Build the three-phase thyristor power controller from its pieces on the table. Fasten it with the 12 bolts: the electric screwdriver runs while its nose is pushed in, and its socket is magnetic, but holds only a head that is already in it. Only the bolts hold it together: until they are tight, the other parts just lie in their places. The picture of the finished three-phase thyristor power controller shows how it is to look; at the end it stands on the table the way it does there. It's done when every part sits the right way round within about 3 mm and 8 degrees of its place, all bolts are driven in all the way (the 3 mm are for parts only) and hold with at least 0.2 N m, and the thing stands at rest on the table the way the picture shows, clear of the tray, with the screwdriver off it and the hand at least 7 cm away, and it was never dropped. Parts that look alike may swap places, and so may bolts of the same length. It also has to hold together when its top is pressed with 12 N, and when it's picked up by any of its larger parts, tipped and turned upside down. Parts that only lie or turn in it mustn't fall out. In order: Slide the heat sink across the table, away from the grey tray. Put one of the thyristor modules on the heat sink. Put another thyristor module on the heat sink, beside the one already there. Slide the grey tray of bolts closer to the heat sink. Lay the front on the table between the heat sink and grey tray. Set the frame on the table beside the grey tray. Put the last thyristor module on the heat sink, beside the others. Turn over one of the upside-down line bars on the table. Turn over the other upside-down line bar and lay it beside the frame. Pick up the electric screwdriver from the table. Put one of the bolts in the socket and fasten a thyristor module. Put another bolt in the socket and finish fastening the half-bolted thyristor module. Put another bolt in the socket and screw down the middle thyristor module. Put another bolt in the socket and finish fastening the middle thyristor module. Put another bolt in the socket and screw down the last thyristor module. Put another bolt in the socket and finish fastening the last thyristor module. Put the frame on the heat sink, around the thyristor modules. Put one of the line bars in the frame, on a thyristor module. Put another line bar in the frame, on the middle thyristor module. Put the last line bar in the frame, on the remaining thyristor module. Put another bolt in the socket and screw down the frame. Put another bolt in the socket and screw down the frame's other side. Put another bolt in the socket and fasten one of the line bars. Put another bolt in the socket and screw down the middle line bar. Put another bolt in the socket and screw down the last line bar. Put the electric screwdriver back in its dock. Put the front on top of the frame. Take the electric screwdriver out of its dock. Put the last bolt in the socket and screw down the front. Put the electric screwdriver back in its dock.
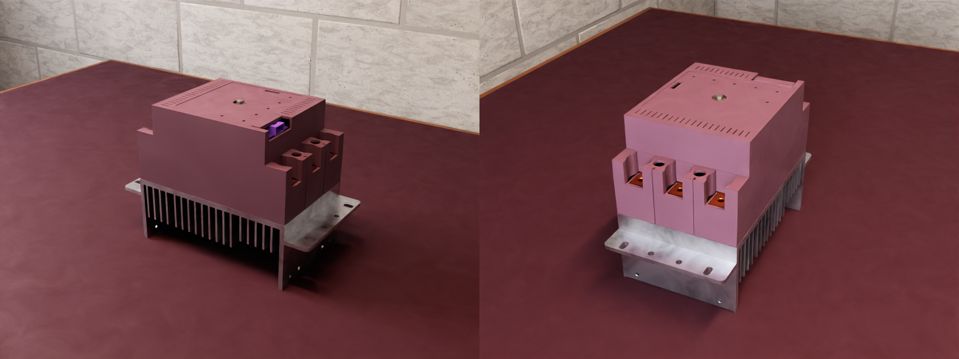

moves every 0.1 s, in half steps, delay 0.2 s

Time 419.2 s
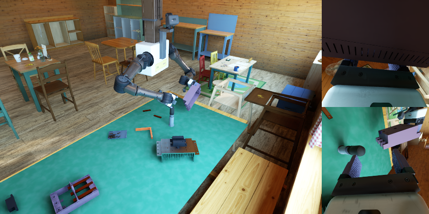C532 R525694579533558574548422540080e432641547 L589697645578519440523580555071e581701749

R597536524525496476500 L513532506469484516500
R597538524524496478500e588584516 L513534506469484516500
R595542524524498478500e580604532 L513536503467486514500
R589546524524498478500e574614548 L513538503466486516500
R579546527521498481500e568608556 L511542506467486514500
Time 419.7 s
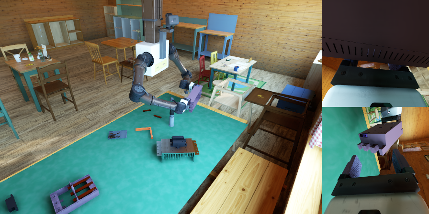C532 R554704586538530587527406520080e457658546 L594706647585513449502596528071e573708750

R569542529516500484500e561596558 L511546506467486514500
R551530529509502489500e543572551 L509544505470488511500
R531518528504502495500 L509538505475490508500
R515508520e509524520 L506526502484494507500
R505502509 L503512500
